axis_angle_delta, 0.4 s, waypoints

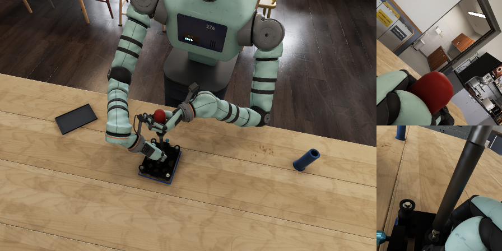R 525 1 804, -41 17 -90, 39 92 -1, 4, tips 13 28 104, 13 53 105, 5 37 61. L 531 -45 1026, 21 -97 11, -97 -20 11, 0, tips 12 -48 96, 16 -30 99, 4 -31 98. Base. Camera 846 158 1554, -53 -12 -84, -32 94 7

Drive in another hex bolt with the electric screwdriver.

right position: -0.3 -0.1 0.0; gripper: 0.0; thumb: 0.0 0.7 -0.2; index: 0.1 -0.7 -0.2; middle: 0.0 0.0 -0.4
left position: 0.0 0.0 0.1; rotation: 0.98 0.19 0.06 0.2; thumb: 0.7 -1.7 -1.1; index: -0.1 1.3 -0.9; middle: 0.0 0.0 0.0
base: 0.0 0.0 0.0
